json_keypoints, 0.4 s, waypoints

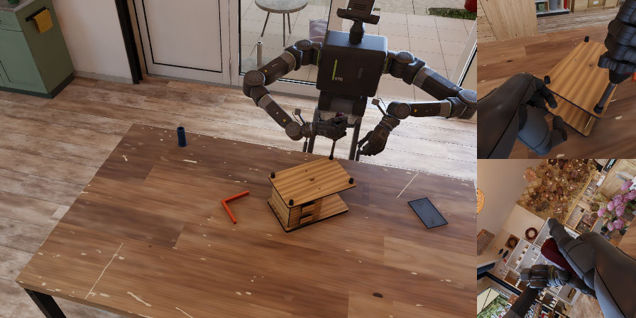R 441 23 1130, -64 72 28, 76 64 12, 0, tips 67 96 77, 21 34 81, 5 28 67, -11 27 62, -27 37 71. L 466 87 991, 1 -58 -82, -100 -1 0, 5, tips 17 -33 107, 18 -62 108, 6 -43 74, -10 -40 66, -21 -39 60. Base. Camera 1743 -56 2065, -70 -20 -69, -27 96 -1
{"right": {"points": [518.0, -62.5, 1096.6, 433.6, 17.1, 1128.8, 448.9, 29.8, 1131.1], "thumb": [66.7, 96.2, 77.0], "index": [20.8, 33.7, 81.3], "middle": [5.1, 27.9, 67.4], "ring": [-11.3, 26.5, 62.2], "little": [-27.0, 37.0, 71.4]}, "left": {"points": [464.8, 155.9, 1089.2, 453.1, 86.7, 991.0, 478.0, 87.0, 991.0], "thumb": [17.1, -32.6, 106.7], "index": [17.9, -61.8, 107.7], "middle": [6.5, -43.2, 74.3], "ring": [-10.0, -40.1, 66.0], "little": [-21.1, -39.0, 59.8]}, "base": [0.0, 0.0, 0.000]}

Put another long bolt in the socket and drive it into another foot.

{"right": {"points": [518.9, -62.8, 1091.9, 434.8, 17.0, 1124.6, 450.1, 29.7, 1126.9], "thumb": [64.4, 95.2, 80.3], "index": [21.0, 33.0, 75.4], "middle": [5.5, 29.6, 61.2], "ring": [-11.4, 27.7, 57.4], "little": [-27.2, 38.2, 69.1]}, "left": {"points": [465.1, 156.0, 1089.1, 453.3, 86.7, 991.0, 478.2, 87.1, 990.9], "thumb": [17.1, -32.9, 106.8], "index": [17.8, -62.0, 107.5], "middle": [6.4, -43.3, 74.6], "ring": [-10.0, -40.6, 65.6], "little": [-20.9, -38.9, 59.8]}, "base": [0.1, 0.2, 0.000]}
